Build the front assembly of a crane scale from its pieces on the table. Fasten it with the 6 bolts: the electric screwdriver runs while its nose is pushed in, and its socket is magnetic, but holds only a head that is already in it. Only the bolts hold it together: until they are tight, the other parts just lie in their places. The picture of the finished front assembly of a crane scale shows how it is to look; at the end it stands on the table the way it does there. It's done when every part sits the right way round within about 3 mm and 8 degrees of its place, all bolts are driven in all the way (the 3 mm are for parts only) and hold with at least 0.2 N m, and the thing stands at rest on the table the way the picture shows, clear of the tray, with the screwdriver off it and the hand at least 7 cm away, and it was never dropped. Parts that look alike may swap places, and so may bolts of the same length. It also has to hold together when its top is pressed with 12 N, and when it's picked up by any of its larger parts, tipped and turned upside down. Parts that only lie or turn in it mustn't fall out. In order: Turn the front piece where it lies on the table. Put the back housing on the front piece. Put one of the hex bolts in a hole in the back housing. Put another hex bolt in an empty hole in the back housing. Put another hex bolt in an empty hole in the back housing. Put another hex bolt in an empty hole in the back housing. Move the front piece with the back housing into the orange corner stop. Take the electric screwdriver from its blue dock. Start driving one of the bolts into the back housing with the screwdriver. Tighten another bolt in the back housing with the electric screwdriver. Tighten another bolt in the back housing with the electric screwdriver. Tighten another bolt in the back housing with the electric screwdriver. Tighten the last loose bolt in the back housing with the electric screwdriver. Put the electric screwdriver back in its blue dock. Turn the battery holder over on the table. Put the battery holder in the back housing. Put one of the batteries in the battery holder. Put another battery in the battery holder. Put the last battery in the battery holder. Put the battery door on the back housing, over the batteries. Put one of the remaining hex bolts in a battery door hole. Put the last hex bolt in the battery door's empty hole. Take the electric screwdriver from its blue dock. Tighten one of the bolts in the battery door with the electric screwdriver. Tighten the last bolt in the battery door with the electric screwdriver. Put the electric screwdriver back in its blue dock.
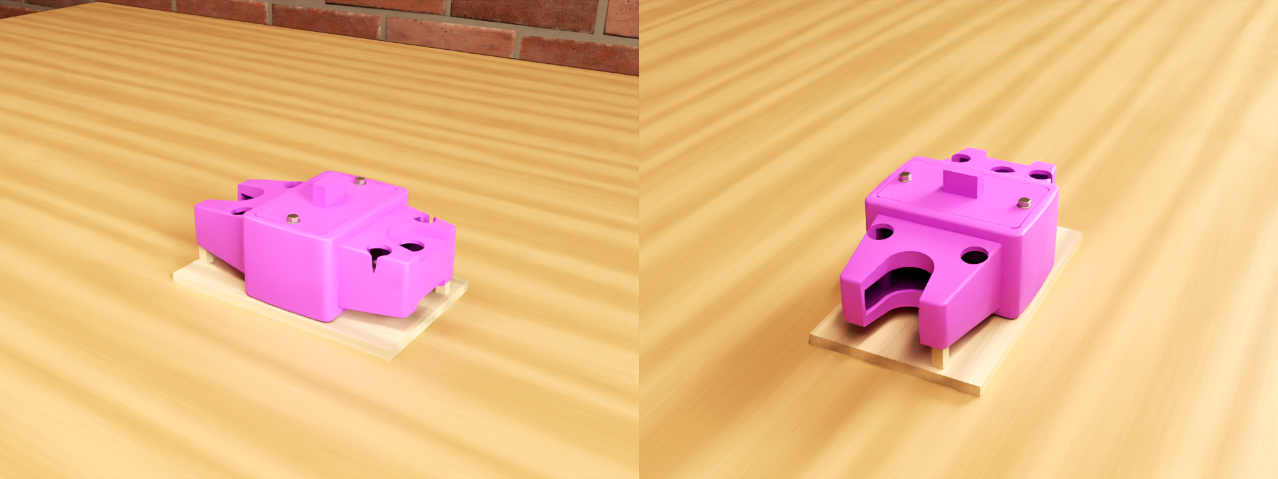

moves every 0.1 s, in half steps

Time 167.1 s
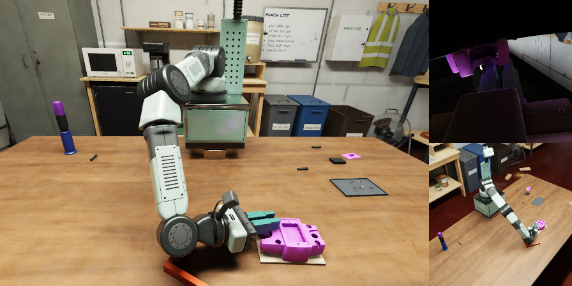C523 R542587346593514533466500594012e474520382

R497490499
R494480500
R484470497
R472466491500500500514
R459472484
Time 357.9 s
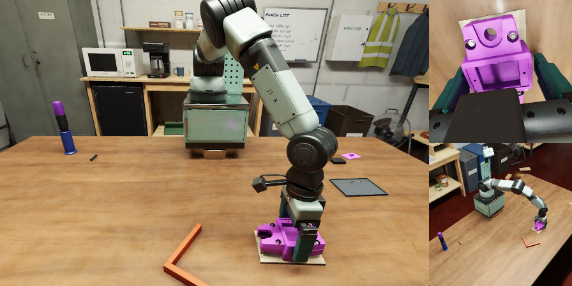C523 R551596340501600500501500400094e511480383

hold
hold
hold
hold
hold
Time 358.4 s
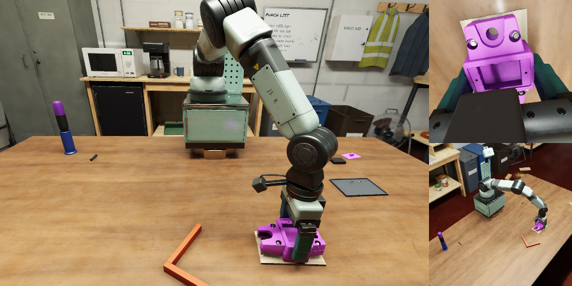C523 R551596340501600500501500400085e511480383

hold
hold
hold
hold
hold
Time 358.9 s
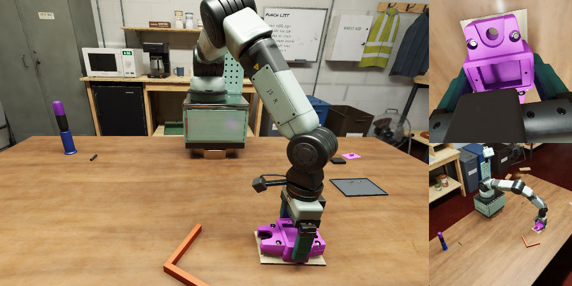C523 R551596340501600500501500400085e511480383

hold
hold
hold
hold
hold
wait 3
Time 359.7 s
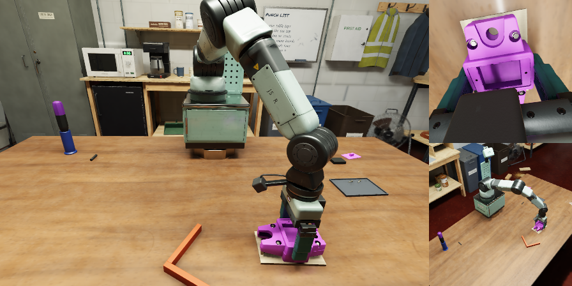C523 R551596340501600500501500400085e511480383

hold
hold
R498494501
R485470501
R466448499500492500500
R439440495500470500500
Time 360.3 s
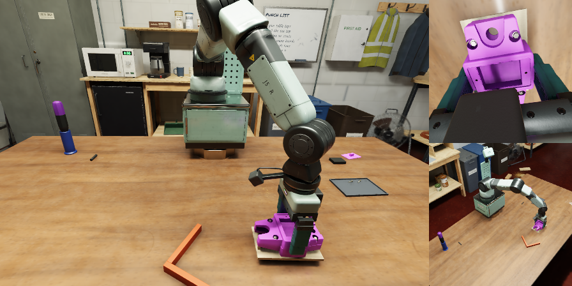C523 R547590340501600500504500400085e508475384

R420452495500446500500e417468509
R408466495502432499500
R404480496502426499500
R401490495500422500500
R404500496500426500500
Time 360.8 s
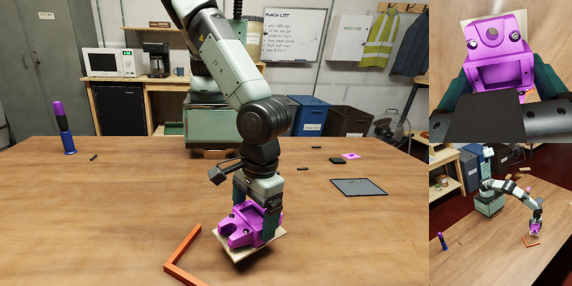C523 R524582338501600500559500419085e485470387

R407510499502434499500
R422518501502446499500
R443526500500462500500
R466528499500478500500
R485518499500490500500
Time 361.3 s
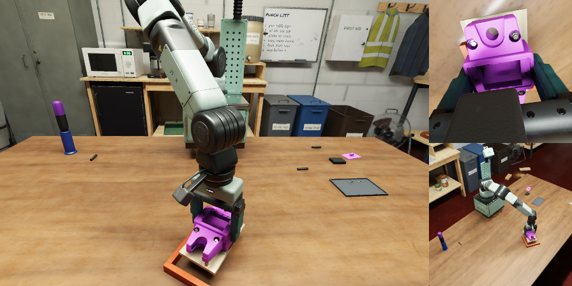C523 R506587338501600502588500452085e471475388

hold
hold
hold
hold
hold
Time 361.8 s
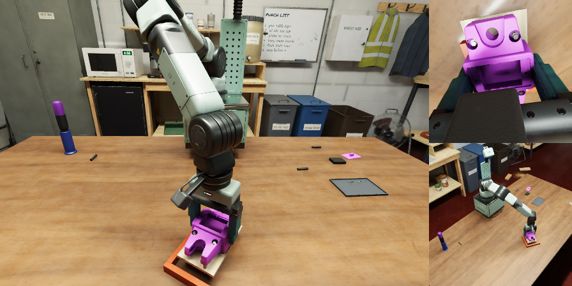C523 R506588338501600501588500453085e470476388

hold
hold
hold
hold
hold
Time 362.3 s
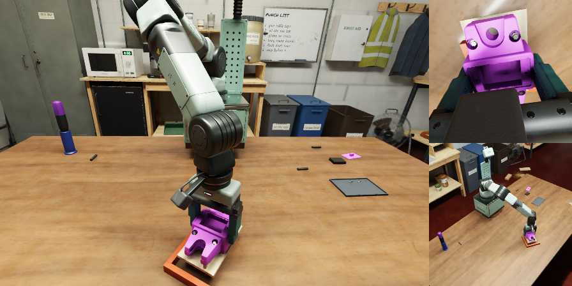C523 R506588338501600501588500453085e470476388

hold
hold
hold
hold
hold
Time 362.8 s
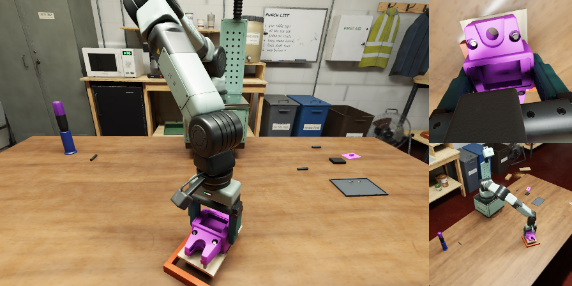C523 R506588338501600501588500453085e470476388

hold
hold
hold
hold
hold
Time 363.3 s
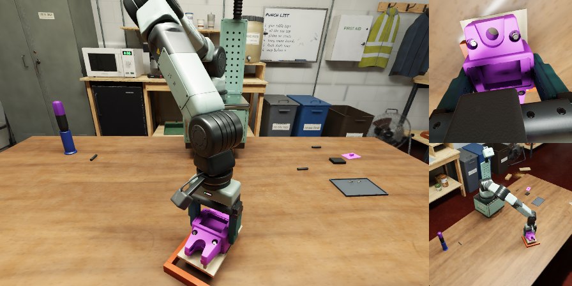C523 R506588338501600501588500453085e470476388

hold
hold
hold
hold
R500502500
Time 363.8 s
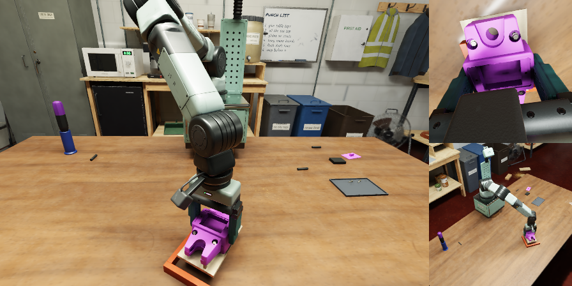C523 R506588338501600501588500453085e470476388

R497510499
R495518497
R492524496
R492524496
R492520496
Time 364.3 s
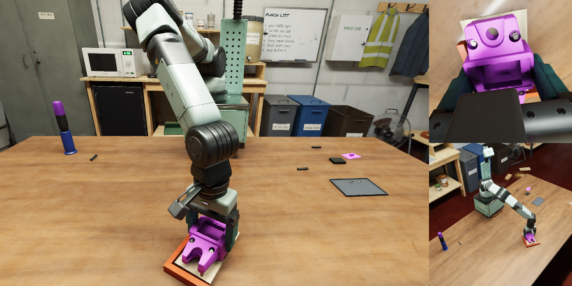C523 R504593337501600502588500453085e470479387

R492512496
hold
hold
R500500500
hold
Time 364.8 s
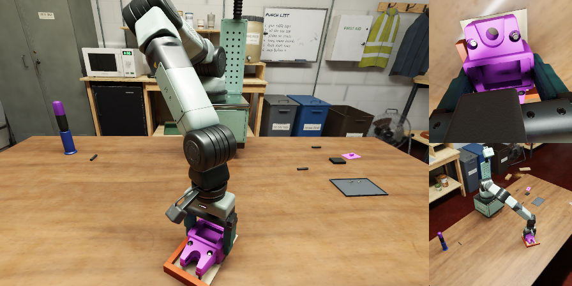C523 R503595337501600501588500453085e470481386

hold
hold
R500500500
R500502500
R500504500
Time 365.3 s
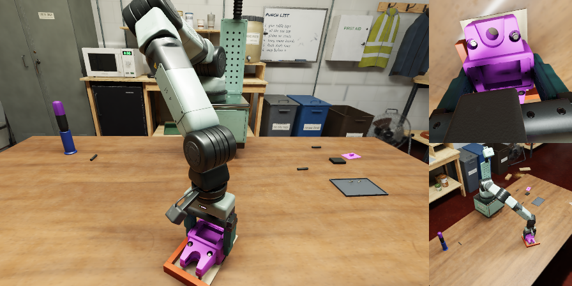C523 R503595337501600501588500453085e470481386

R500504500
R500504500
R500506500
R500498500500500500500
hold
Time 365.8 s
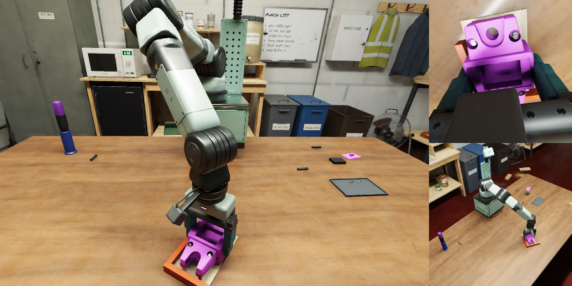C523 R503595337501600501588500453085e470481386

hold
R500500500
hold
hold
hold
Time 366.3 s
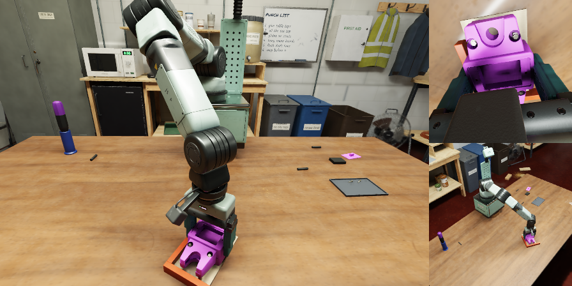C523 R503595337501600501588500453085e470481386

R500500500500500500514
hold
hold
hold
hold
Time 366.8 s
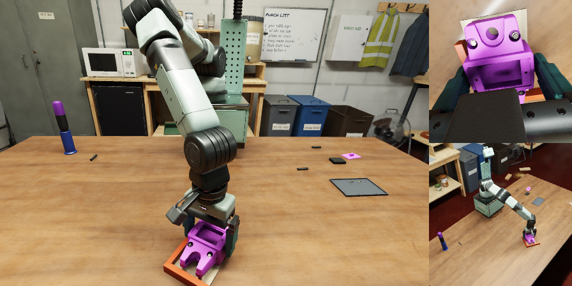C523 R503595337501600501588500453094e470481386

R499494498
R499482498
R500450500
R503426503
R503442501
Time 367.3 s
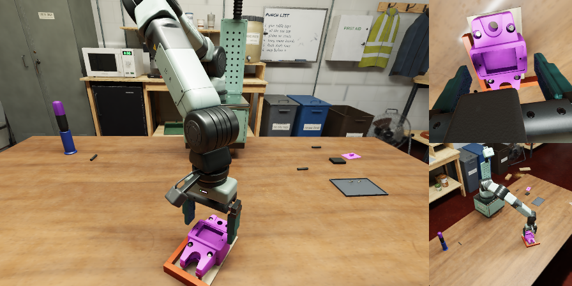C523 R504586337501600501588500453094e469475389

hold
hold
R500500500
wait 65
R495488504500502500500
R487466511500506500500
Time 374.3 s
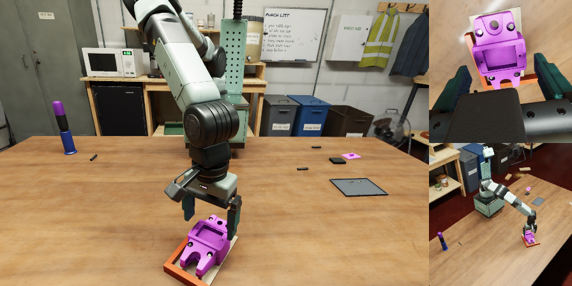C523 R503583337501600501588500452094e469472390

R472446522500516500500
R453440537500526500500
R436442547500532500500
R425448554500536500500
R424454555500540500500
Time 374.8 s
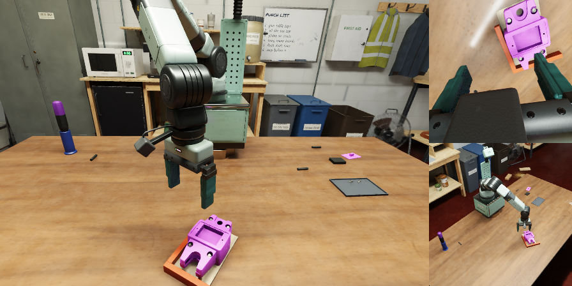C523 R492570346501600501577500436094e462456402

R424460557500544500500
R424462557500546500500
R425466559502546499500
R427468558502548499500
R424470563502552499500
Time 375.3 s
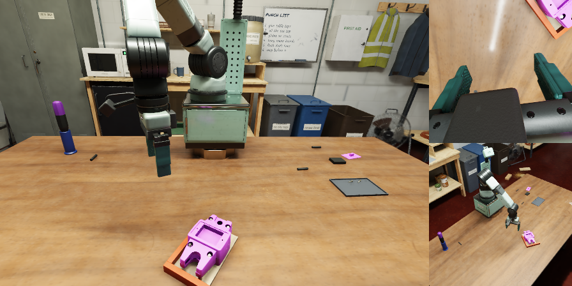C523 R472559361501600500545499411094e456443419

R424472563500552500500
R425472561500552500500
R425472559501552502500
R421474560503556501500e494476557
R423476560502556499500
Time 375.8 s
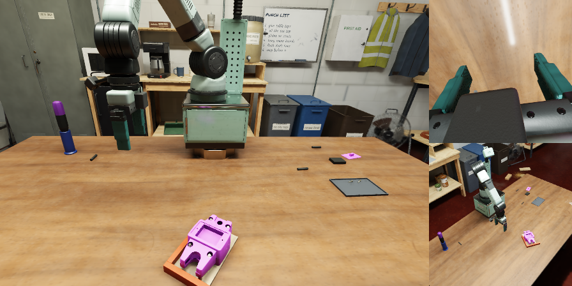C523 R450551378501600500492500400094e455434435

R422478562500558500500
R425480559500558500500
R425480559500558500500
R424480561500558500500
R424482561500558500500
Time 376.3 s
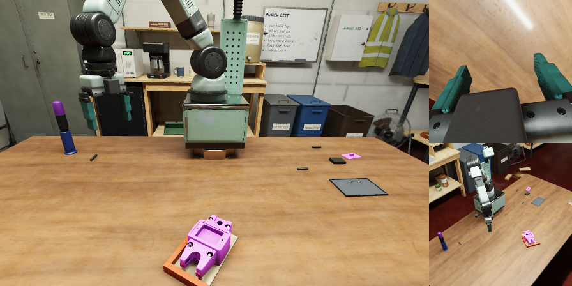C523 R430546394501600499443500418094e454430447

R420484563503558501500
R420484565503556501500
R419484565500558500500
R422484564500556500500
R424486563500554500500
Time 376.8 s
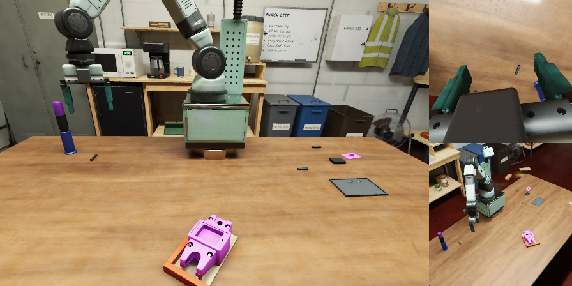C523 R409541411501600499409500458094e453429454

R422486564500556500500
R425488559502554499500
R420490558503552501500
R422494556501550502500
R421494560500550500500
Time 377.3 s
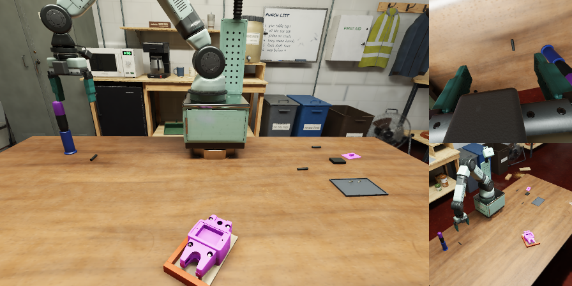C523 R390538425500600499400500502094e446432458

R423492560500546500500
R422492562500544500500
R420494563500544500500
R419498567501542502500e456536521
R423506566501538502500
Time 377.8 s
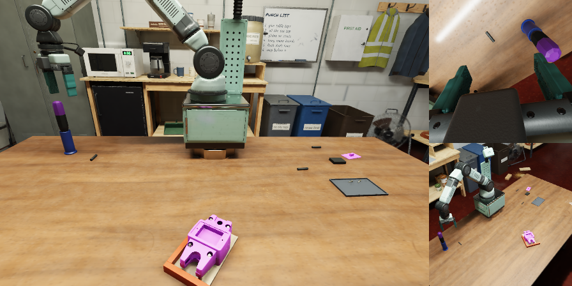C523 R367537443500600499411501546094e436439462

R425514561500534500500
R436522549500528500500
R452530539501520502500
R472528522501512502500
R486516509
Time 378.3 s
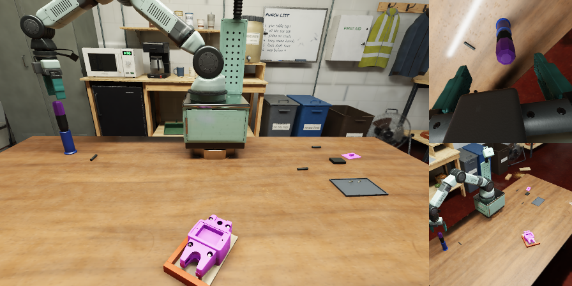C523 R352543455500600499424501565094e426450466

hold
R500500500
hold
hold
hold
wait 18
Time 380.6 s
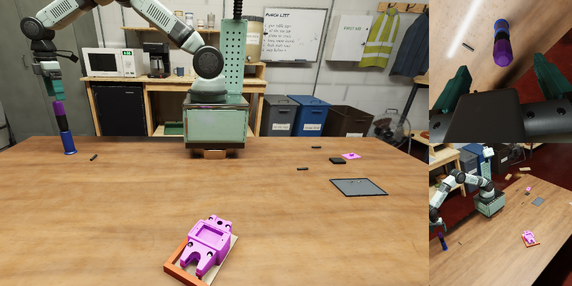C523 R351543455500600499425500566094e426451466

R500500500500500500472
R498510501
R494526500500502500500
R494536500
R494538500500502500478
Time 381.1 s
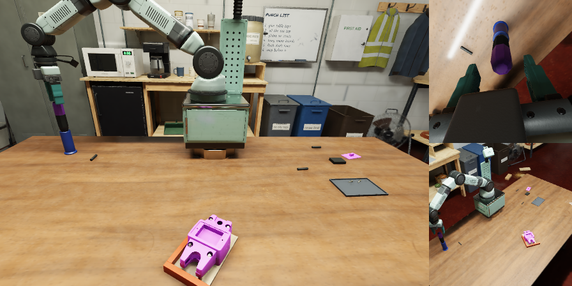C523 R350549456500600499425500566059e424453465

R496546501
R499552503
R501558502
R500558500
R500548500
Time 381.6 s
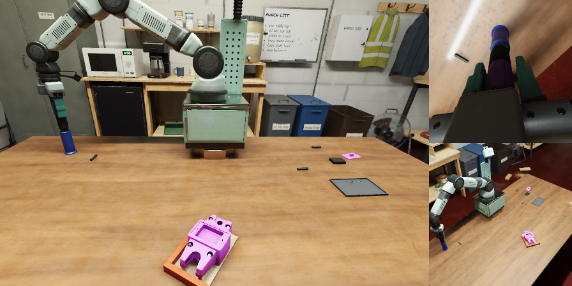C523 R350561456500600499426500567044e419460465

R500536500
R500518500
hold
hold
R500500500500500500460
R500500500500500500460
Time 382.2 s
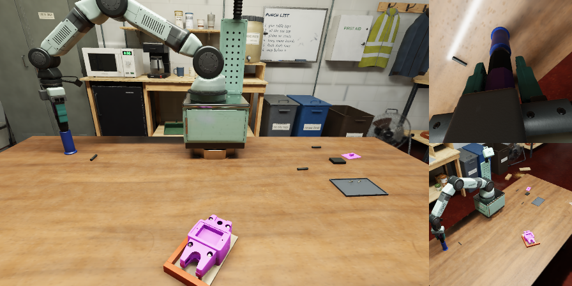C523 R350566456500600499426500567043e418462465

R500500500500500500460
R500500500500500500468
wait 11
R499498498
R499488498
R499472496
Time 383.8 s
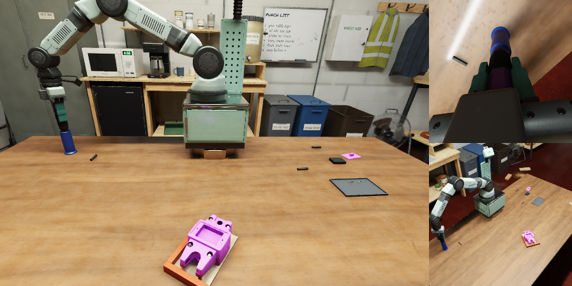C523 R350565455500600499425500567032e418462465

R499446496
R499424498
R501414502
R502416506
R501418504
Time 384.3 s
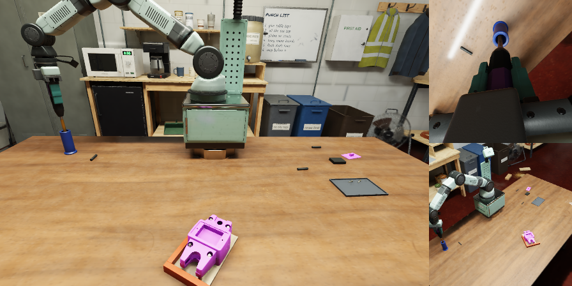C523 R350546456500600499425500567032e424453465

R502422499
R511440490
R522460478
R537474465
R539480459
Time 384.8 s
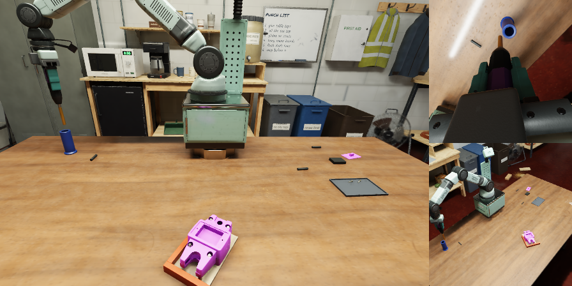C523 R355534452500600499425500567032e430445463

R527486472
hold
hold
hold
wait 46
R506498494
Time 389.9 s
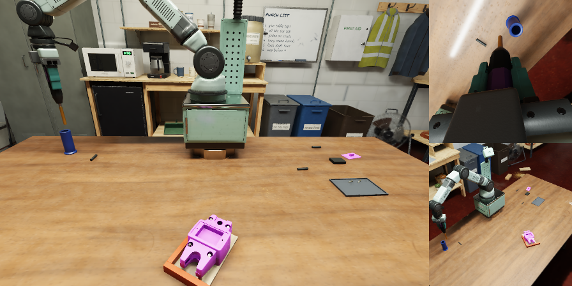C523 R358533448500600499425500567032e433443462

R522496478500498500500
R542494461500494500500
R561496448500490500500e536468488
R575498439500488500500
R578496432500488500500
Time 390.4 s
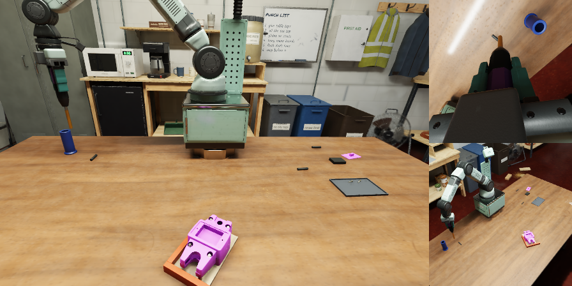C523 R372533436500600499421500561032e440436459

R580496429499486498500
R581496427499484498500
R578498430500484500500
R579498427500482500500
R578500430500482500500
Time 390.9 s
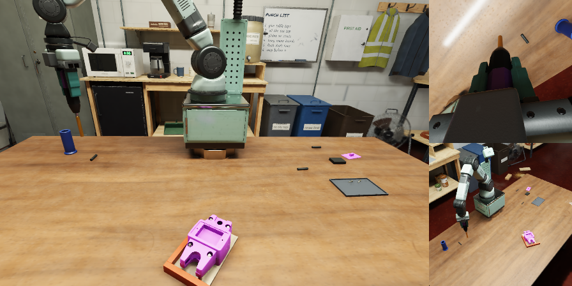C523 R394532417500600500413500549032e452430453

R577502434500482500500
R579504433499482498500
R583502428499480498500
R583502428500480500500
R583500428500480500500
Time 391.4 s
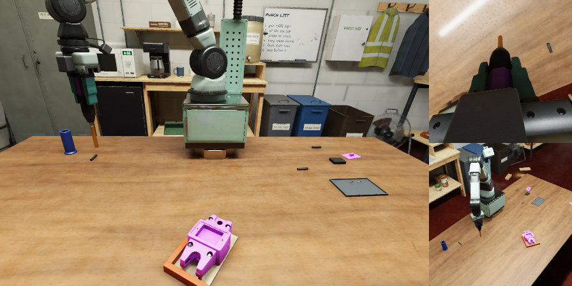C523 R415534398500600500405500532032e460427447

R578500436500480500500
R574504437499480498500
R573508435499480498500
R574510431500480500500e507508470
R577510428500478500500
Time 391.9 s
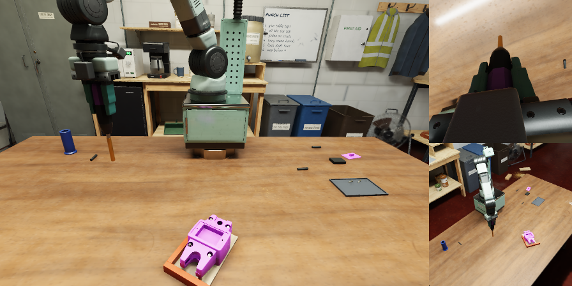C523 R435536381500600500401500515032e465427440

R581508428500480500500
R583508428500480500500
R578508432500480500500
R579510433499480498500
R576508432497482499500
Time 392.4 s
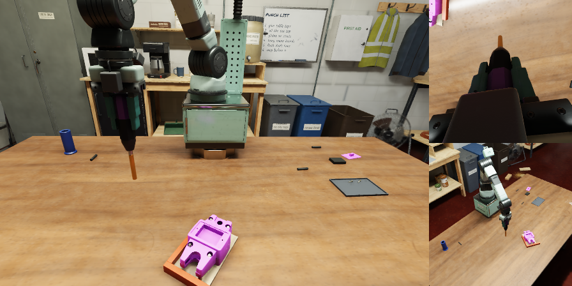C523 R457539363501600500400501496032e469431428

R577508428498482501500
R576512430500484500500
R578518432500484500500
R577522434500484500500
R578524432500484500500
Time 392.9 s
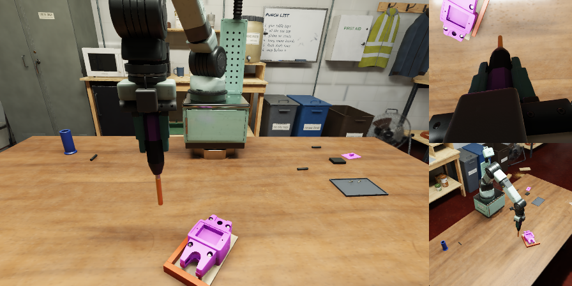C523 R475543347500600500402500483032e474438414

R575528435500486500500
R569530441497488499500
R556532452497490499500
R540534461500492500500
R525534475500494500500
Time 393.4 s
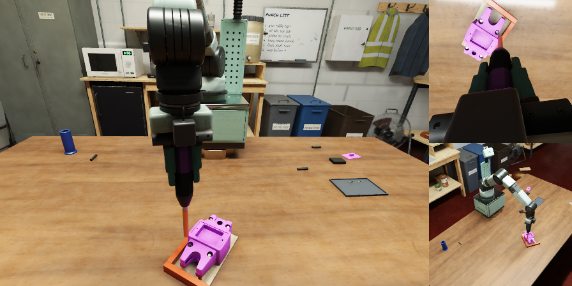C523 R492552332501600501404501472032e480449401

R514528485
R506514494
hold
hold
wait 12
R499498503
